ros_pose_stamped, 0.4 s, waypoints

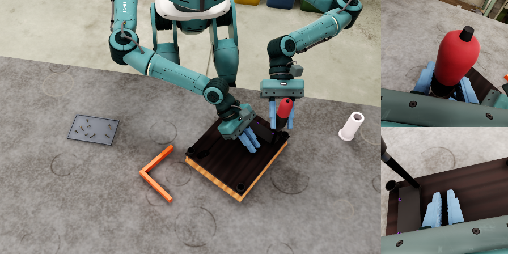R 626 106 826, 52 51 -68, 70 -71 0, 11. L 636 162 953, 86 -9 -50, -11 -99 0, 34. Base. Camera 1181 -144 1830, -54 6 -84, 10 100 0
right_pose: {position: {x: 0.6263, y: 0.1055, z: 0.8257}, orientation: {x: -0.848, y: -0.350, z: -0.368, w: 0.149}}
right_gripper: {position: 0.0112}
left_pose: {position: {x: 0.6363, y: 0.1623, z: 0.9527}, orientation: {x: 0.865, y: -0.049, z: 0.498, w: 0.026}}
left_gripper: {position: 0.0341}
base: {forward: 0.0000, left: 0.0000, turn_left: 0.000}

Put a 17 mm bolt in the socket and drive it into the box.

right_pose: {position: {x: 0.6264, y: 0.1049, z: 0.8188}, orientation: {x: -0.851, y: -0.351, z: -0.363, w: 0.147}}
left_pose: {position: {x: 0.6376, y: 0.1622, z: 0.9454}, orientation: {x: 0.867, y: -0.051, z: 0.495, w: 0.027}}
left_gripper: {position: 0.0100}
base: {forward: -0.0001, left: 0.0000, turn_left: 0.000}
